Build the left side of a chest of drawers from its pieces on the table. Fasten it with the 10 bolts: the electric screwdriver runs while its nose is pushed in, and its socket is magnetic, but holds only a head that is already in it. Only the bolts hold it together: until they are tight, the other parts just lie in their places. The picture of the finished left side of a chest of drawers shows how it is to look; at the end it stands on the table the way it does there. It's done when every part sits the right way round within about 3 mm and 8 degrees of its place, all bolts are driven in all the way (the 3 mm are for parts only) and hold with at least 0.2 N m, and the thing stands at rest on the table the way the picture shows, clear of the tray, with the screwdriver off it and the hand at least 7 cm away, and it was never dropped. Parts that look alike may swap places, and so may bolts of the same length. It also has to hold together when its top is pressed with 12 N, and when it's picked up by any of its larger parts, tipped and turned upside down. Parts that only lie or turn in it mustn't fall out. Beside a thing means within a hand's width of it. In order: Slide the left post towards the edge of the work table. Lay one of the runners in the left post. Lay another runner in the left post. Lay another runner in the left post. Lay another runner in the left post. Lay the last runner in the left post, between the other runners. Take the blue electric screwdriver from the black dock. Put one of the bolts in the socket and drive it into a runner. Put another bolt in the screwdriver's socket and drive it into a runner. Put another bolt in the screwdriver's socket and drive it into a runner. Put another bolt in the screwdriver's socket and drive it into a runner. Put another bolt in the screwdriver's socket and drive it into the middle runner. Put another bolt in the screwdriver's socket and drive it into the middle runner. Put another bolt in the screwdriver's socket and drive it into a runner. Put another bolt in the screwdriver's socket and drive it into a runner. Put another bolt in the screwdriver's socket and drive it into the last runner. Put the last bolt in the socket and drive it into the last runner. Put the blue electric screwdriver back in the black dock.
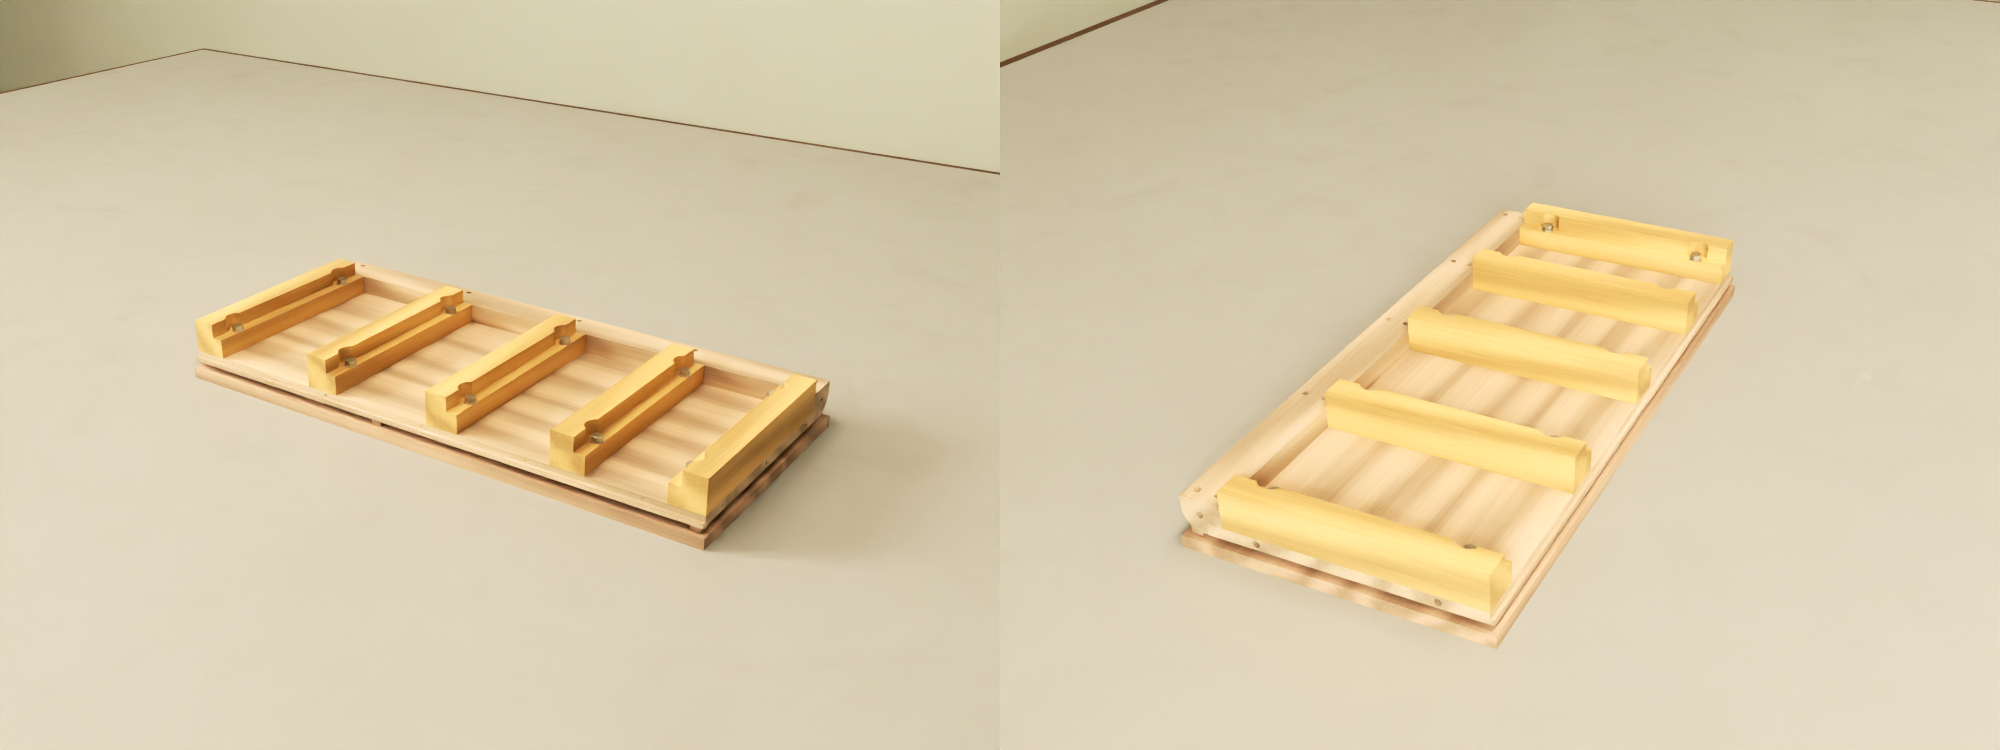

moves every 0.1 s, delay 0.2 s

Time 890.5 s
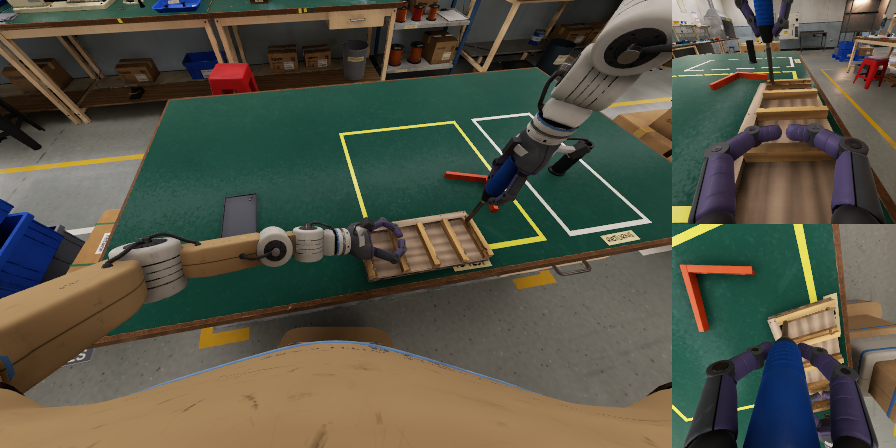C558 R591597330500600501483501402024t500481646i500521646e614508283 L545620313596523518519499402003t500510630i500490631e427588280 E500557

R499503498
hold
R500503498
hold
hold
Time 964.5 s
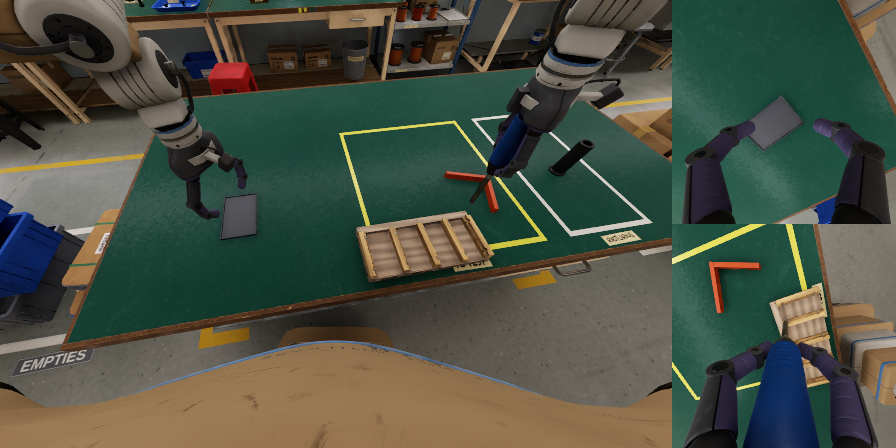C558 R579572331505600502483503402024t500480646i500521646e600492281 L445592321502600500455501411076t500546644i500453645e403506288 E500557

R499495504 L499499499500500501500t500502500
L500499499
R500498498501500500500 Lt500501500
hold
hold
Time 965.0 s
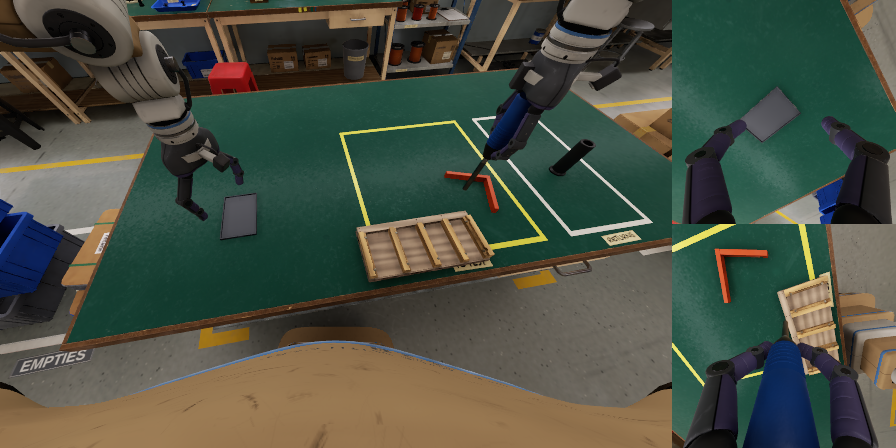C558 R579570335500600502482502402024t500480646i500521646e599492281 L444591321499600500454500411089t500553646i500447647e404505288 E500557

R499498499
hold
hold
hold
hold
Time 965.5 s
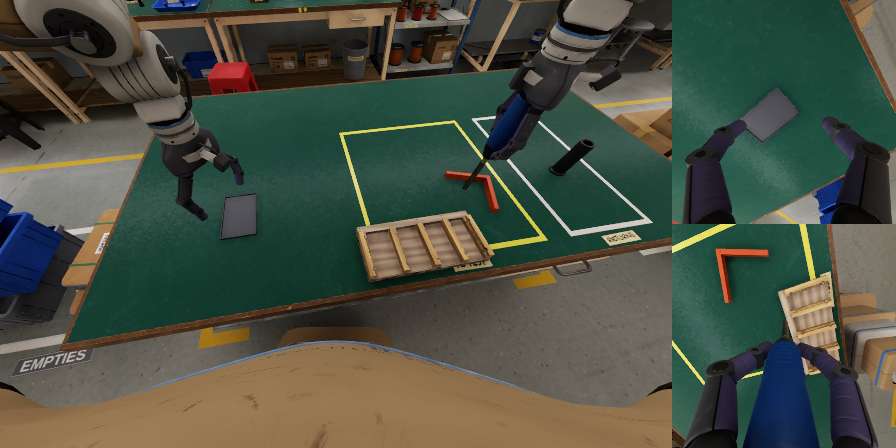C558 R579570335500600502482502402024t500480646i500521646e599492281 L444591321499600500454500411090t500553646i500447647e404505288 E500557

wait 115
B500500502
B500500513
B500500530
B500500545
B500500556
B500500562
B500500558
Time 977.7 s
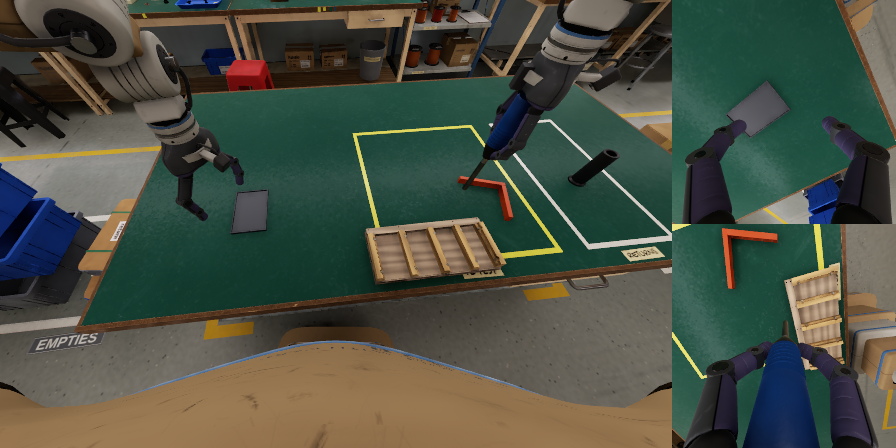C558 R579570335500600502482502402024t500480646i500521646e597492284 L444591321499600500454499411090t500553646i500447647e402505285 E500557

B500500549
B500500535
B500500518
B500497505
B499491500
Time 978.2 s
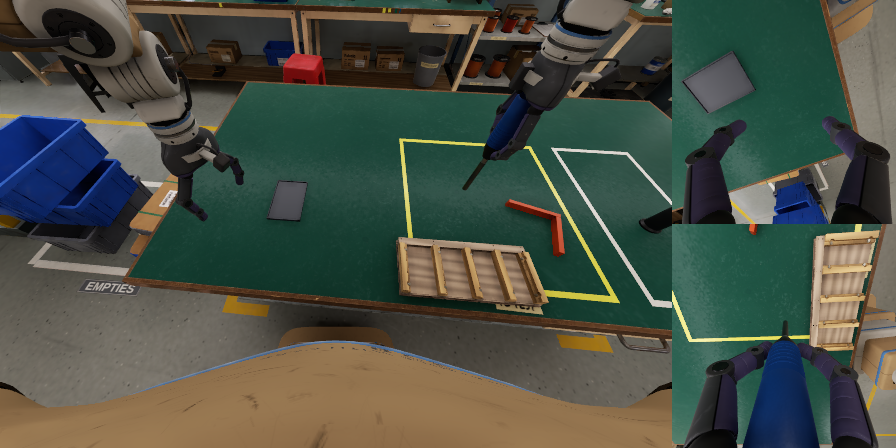C558 R579570335500600502483502402024t500480646i500521646e599492282 L444591321499600500454500411090t500553646i500447647e404505288 E500557

B498484500
B497476500
B496468499
R502498498 B496462499
B495456500
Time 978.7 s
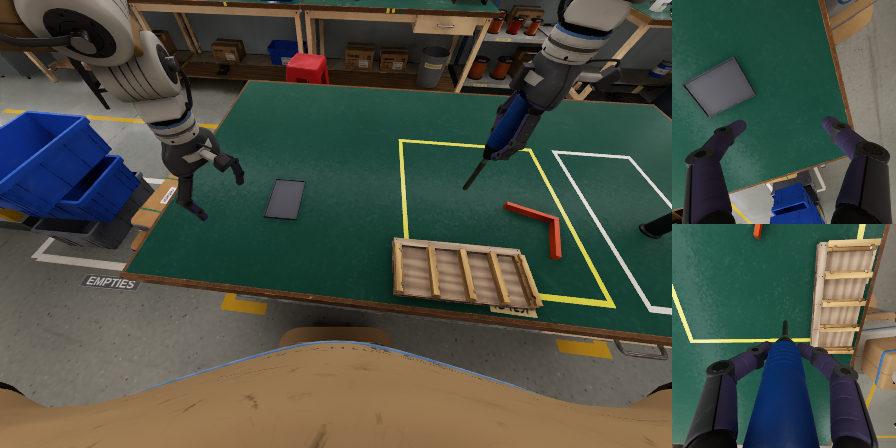C558 R579570335500600502482502402024t500480646i500521646e602492281 L445591321499600500454500411090t500553646i500447647e407505288 E500557

B494449501
B494445500
B494441500
B493436500
B492434500
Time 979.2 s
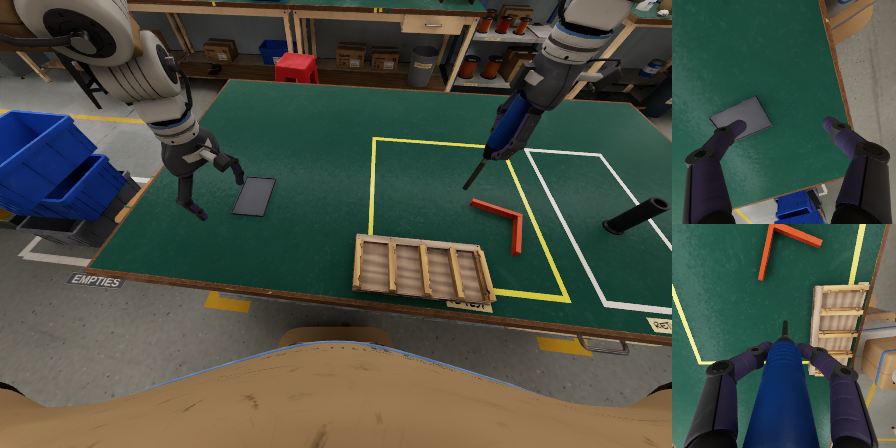C558 R579569335500600502482502402024t500480646i500521646e603492281 L445591321499600500453500411090t500553646i500447647e408505287 E500557

B492429501
B492428501
B492430500
B492431500
B493430500
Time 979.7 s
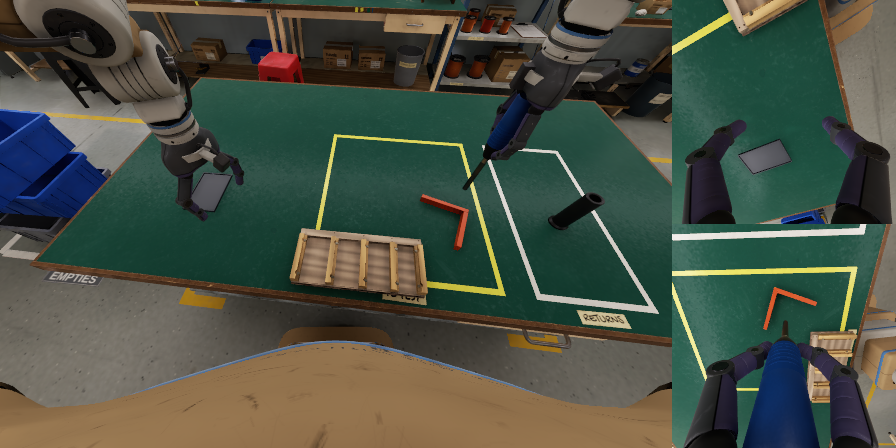C558 R579570335500600502482502402024t500480646i500521646e602492281 L444591321499600500454500411090t500553646i500447647e407505288 E500557

B493433500
B493435500
B493440500
B493444501
B494449501
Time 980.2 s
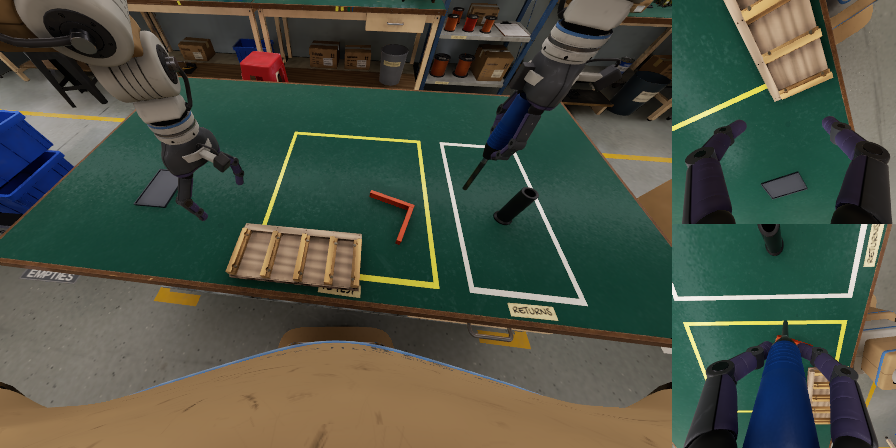C558 R579570335500600502482502402024t500480646i500521646e601492281 L444591321499600500454499411090t500553646i500447647e407505287 E500557

B495454500
B496461500
B497468500
B497475500
B498482500
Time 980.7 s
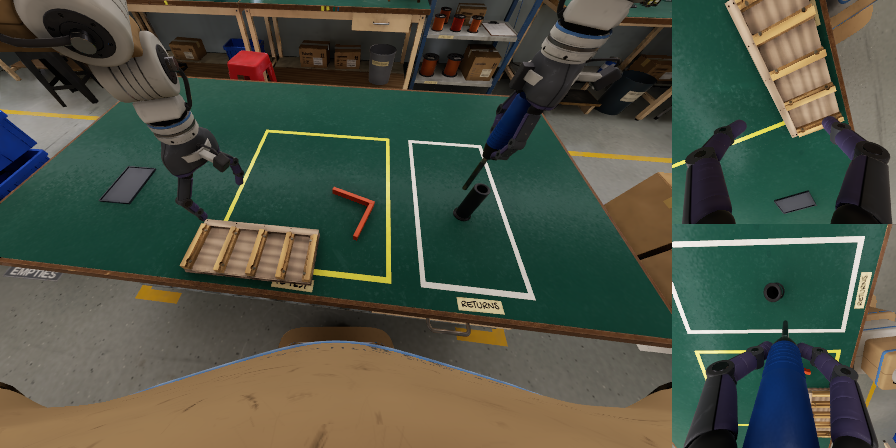C558 R578570335500600502483502402024t500480646i500521646e599492281 L444591321499600500454499411090t500553646i500447647e405505288 E500557

B499491500
hold
hold
hold
hold
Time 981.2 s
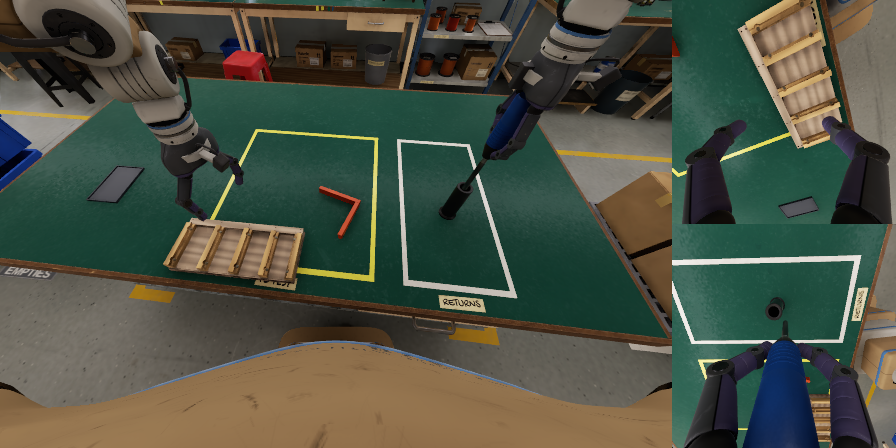C558 R578570335500600502483502402024t500480646i500521646e598492281 L444591321499600500454500411090t500553646i500447647e404505288 E500557

hold
hold
hold
hold
hold
hold
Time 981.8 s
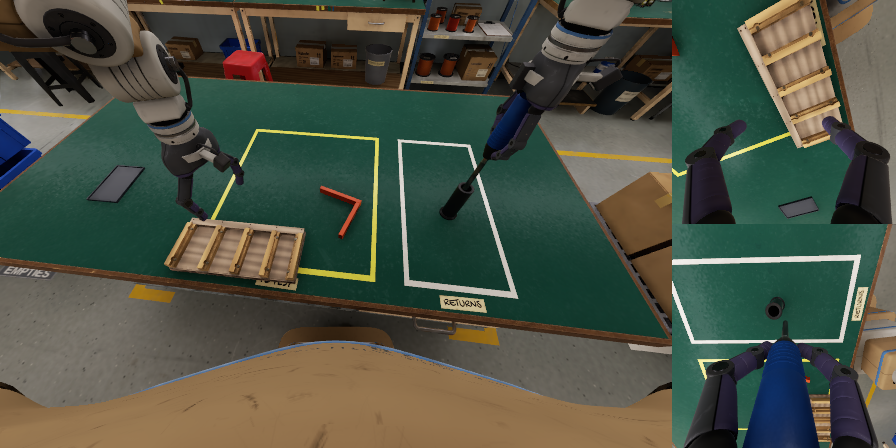C558 R579570335500600502482502402024t500480646i500521646e599492281 L444591321499600500454500411090t500553646i500447647e404505288 E500557

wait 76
Lt500507500i500493500
Lt500519500i500481500
Lt500519500i500480500
Lt500513500
Lt500505500
Lt500502500
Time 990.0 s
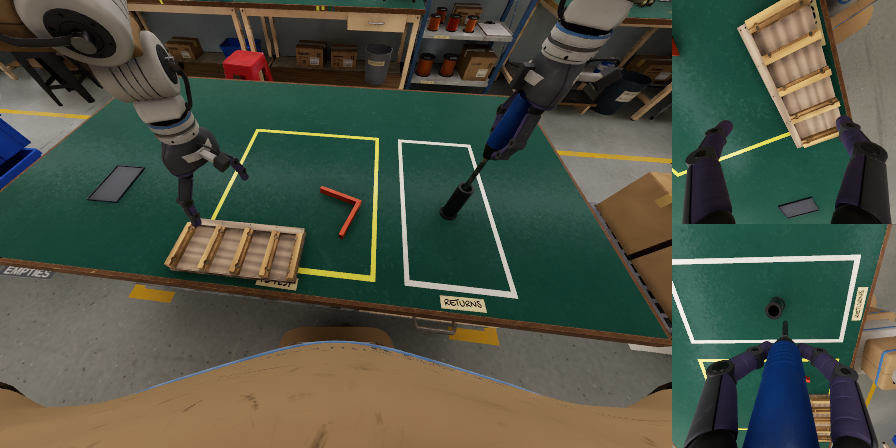C558 R579570335500600502482502402024t500480646i500521646e599492281 L444591321499600500454500411126t500574646i500427647e404505288 E500557

Lt500499500
Lt500499500
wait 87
Ri500461479
hold
hold
hold
hold
hold
hold
hold
hold
hold
hold
hold
hold
hold
hold
hold
hold
hold
hold
hold
hold
hold
hold
hold
hold
hold
hold
hold
hold
hold
hold
hold
hold
hold
hold
hold
hold
hold
hold
hold
hold
hold
hold
hold
R501498500
R504499502
R507501505
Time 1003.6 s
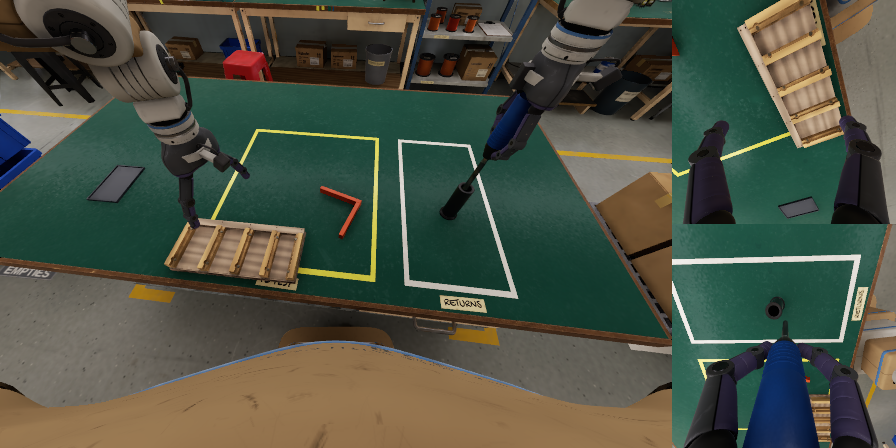C558 R579570335500600502483502402024t500480646i500521646e599492281 L444591321499600500454500411126t500574646i500426647e404505288 E500557

R509503508
R510509508
R509515507
R506521505
R503526504
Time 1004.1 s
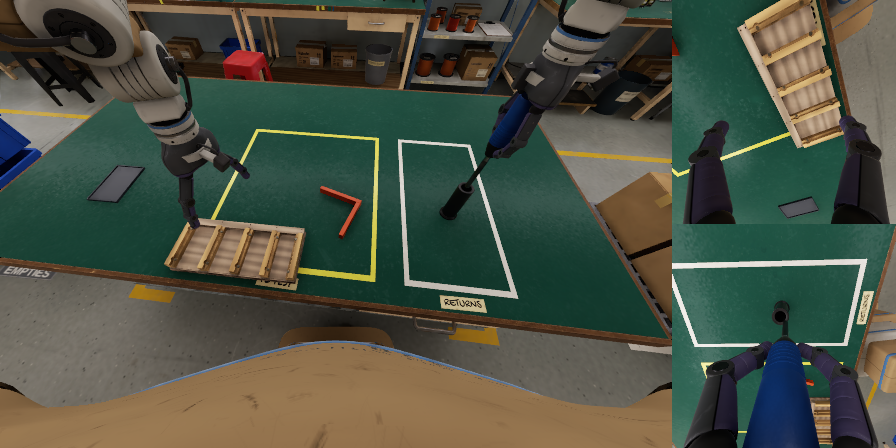C558 R583573339500600502483502402024t500480646i500521646e598496284 L444591321499600500454500411126t500574646i500426647e404505288 E500557

R500529501
R499530499
R499527498e507522509
R500524498
R501520499
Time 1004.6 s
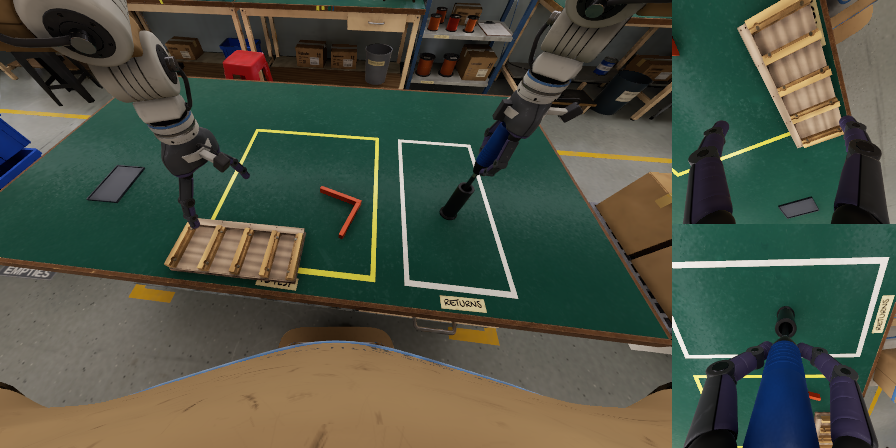C558 R584589341500600502483502402024t500480646i500521646e602506289 L444591321499600500454500411126t500574646i500426647e404505288 E500557

R500516499
R499510498
R499507498e501511504
R500505498
R500502498
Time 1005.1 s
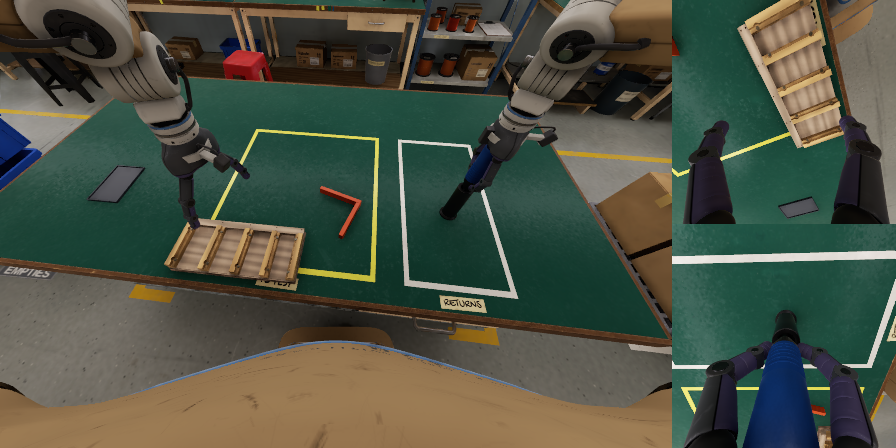C558 R584600341500600502482502402024t500480646i500521646e604512291 L444591321499600500454500411126t500574646i500426647e404505288 E500557

hold
R500498499
R500498499
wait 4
R500499499t500518492i500473488
Rt500504498i500493498
Rt500498500i500501500
Rt500497500i500503500
Rt500494500i500505500
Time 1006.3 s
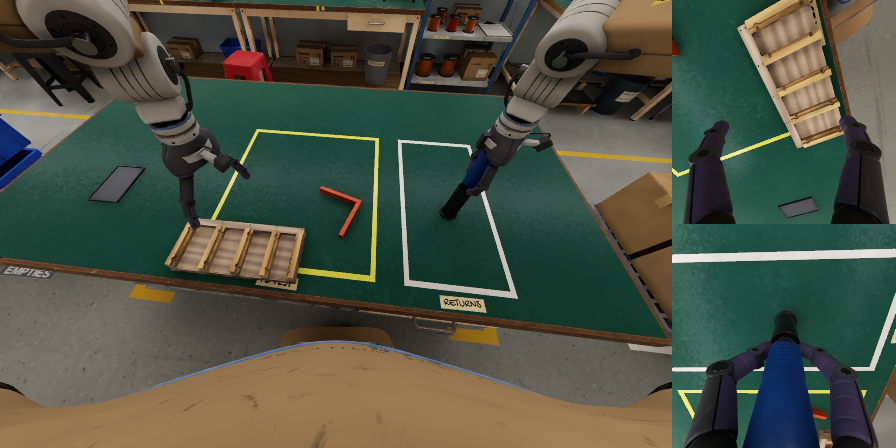C558 R585602341500600502483502402026t500479646i500522647e604513291 L444591321499600500454500411126t500574646i500426647e404505288 E500557

Rt500494500i500504499
hold
Ri500500499
Rt500494500i500505500
hold
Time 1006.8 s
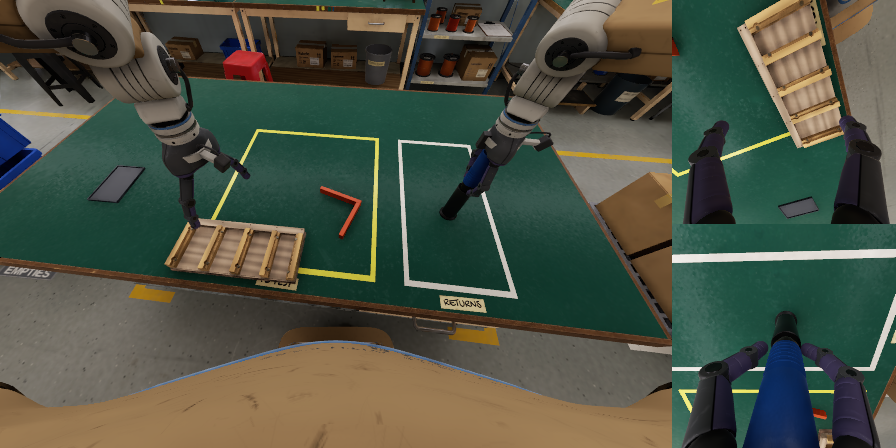C558 R585601341500600502483502402039t500472646i500528646e604513291 L444591321499600500454500411126t500574646i500426647e404505288 E500557

hold
hold
R499498498t500492500i500508500
R499495498t500492500i500509500
R500490498
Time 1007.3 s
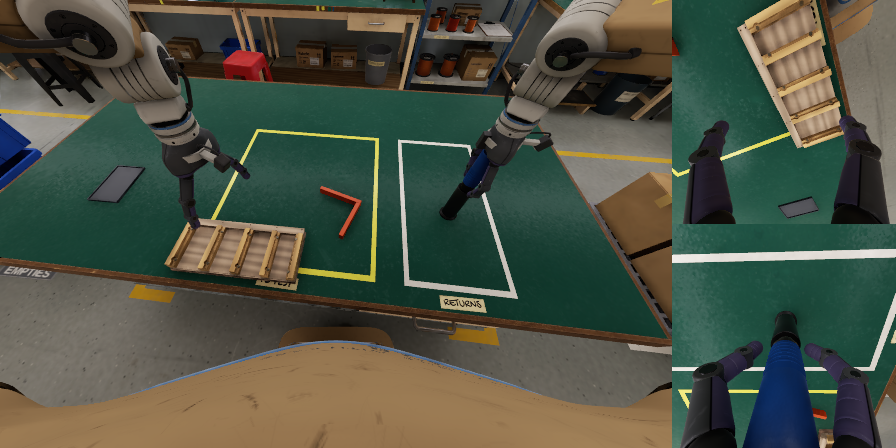C558 R584601341500600502482502402052t500465646i500534646e604513291 L444591321499600500454500411126t500574646i500426647e404505288 E500557

R499483498t500497500
R499476498
R499469498
R499463498
R500461498
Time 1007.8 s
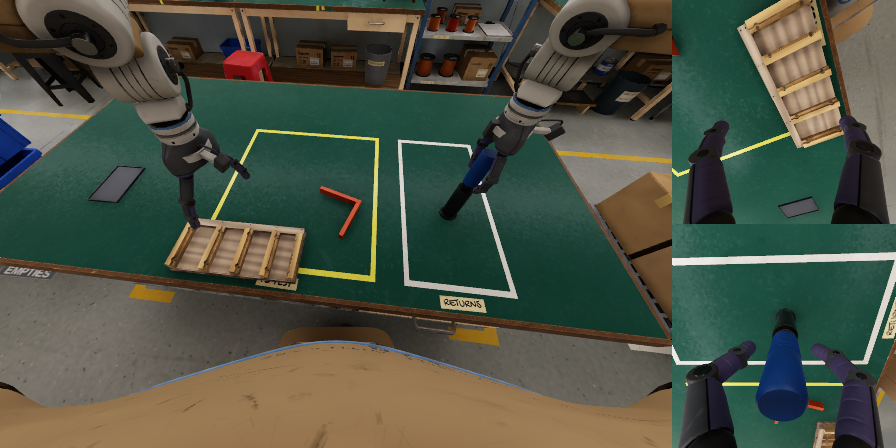C558 R584591341500600502482502402066t500458646i500541646e604508289 L444591321499600500454500411126t500574646i500426647e404505288 E500557

R500461497e485478494
R500466497
R500472497
R500481498
R500490499
